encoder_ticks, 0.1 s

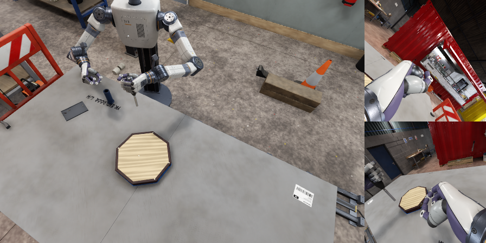R joints 34 38 -22 121 48 -58 78, 576 -106 271, 23 84 -49, 97 -22 8, 0, tips 18 39 106, 19 51 108, 7 45 62, -11 43 56, -22 42 51. L joints 60 35 -44 92 90 -20 62, 674 50 410, 8 -100 6, -99 -8 -15, 0, tips 36 -63 102, 20 -35 71, 5 -34 71, -9 -29 67, -21 -28 66. Torso joints 631. Base. Camera 1276 379 1048, -54 -1 -84, -9 99 5
2436,2484,1793,3423,2589,1383,2939,0,18,39,106,19,51,108,7,45,62,-11,43,56,-22,42,51,2727,2450,1546,3089,3068,1826,2750,0,36,-63,102,20,-35,71,5,-34,71,-9,-29,67,-21,-28,66,631,0,0,2048

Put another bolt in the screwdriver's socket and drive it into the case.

2435,2485,1793,3425,2588,1383,2940,0,18,42,105,20,48,105,7,45,63,-11,44,55,-21,41,52,2731,2452,1544,3091,3062,1823,2757,0,34,-66,101,22,-43,56,6,-45,56,-10,-42,56,-22,-40,45,631,1,1,2047
